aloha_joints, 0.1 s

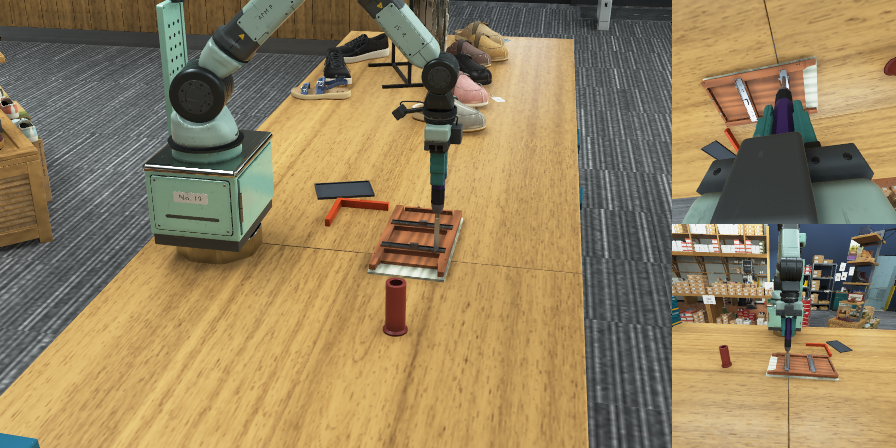R joints -8 38 -4 101 4 40 4, 495 21 203, 2 1 -100, -2 -100 -1, 27. Camera 688 -1697 901, -21 88 -43, 97 23 -1
[-0.147, 0.660, -0.063, 1.768, 0.065, 0.699, 0.068, 0.29]

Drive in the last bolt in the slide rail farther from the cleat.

[-0.147, 0.668, -0.063, 1.768, 0.065, 0.692, 0.068, 0.01]
